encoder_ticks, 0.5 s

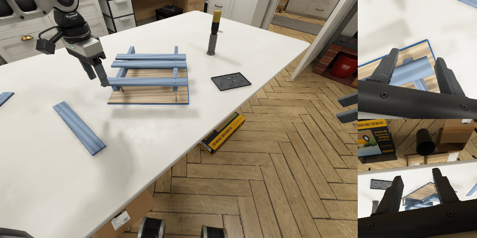R joints 114 89 -98 119 -67 77 152, 376 -302 184, 25 43 -87, -86 50 0, 47. L joints 104 54 -102 86 99 -90 3, 492 312 125, 0 -1 -100, 49 87 -1, 58. Torso joints 293. Base. Head 7 49. Camera 117 10 403, 65 8 -76, 12 -99 0
3339,3060,938,3402,1280,2930,3772,47,3233,2657,890,3031,3173,1026,2081,58,293,0,0,2048,2129,2607

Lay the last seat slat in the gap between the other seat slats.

3342,3058,940,3401,1282,2934,3774,47,3243,2712,873,3037,3167,1027,1785,58,291,0,0,2048,2128,2607
